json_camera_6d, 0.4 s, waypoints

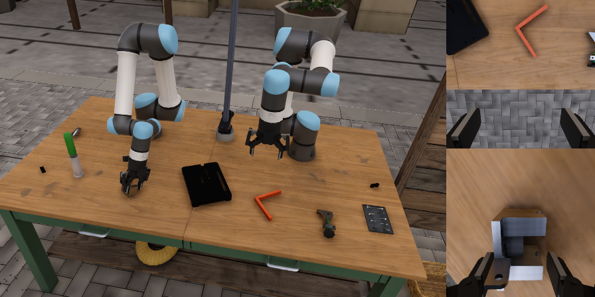R -392 168 1441, -26 89 39, 68 -12 73, 59. L 148 19 1145, -4 80 60, 98 14 -12, 85. Camera 1048, 3 -80 -60
{"right": {"position": [-0.392, 0.168, 1.441], "rotation": [-0.691, -0.448, 0.568, 0.677, -0.123, 0.726], "gripper": 0.059}, "left": {"position": [0.148, 0.019, 1.145], "rotation": [0.178, -0.583, 0.793, 0.983, 0.135, -0.121], "gripper": 0.085}}

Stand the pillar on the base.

{"right": {"position": [-0.394, 0.174, 1.444], "rotation": [-0.691, -0.447, 0.569, 0.676, -0.121, 0.727], "gripper": 0.059}, "left": {"position": [0.148, 0.019, 1.145], "rotation": [0.178, -0.584, 0.792, 0.983, 0.135, -0.121], "gripper": 0.085}}
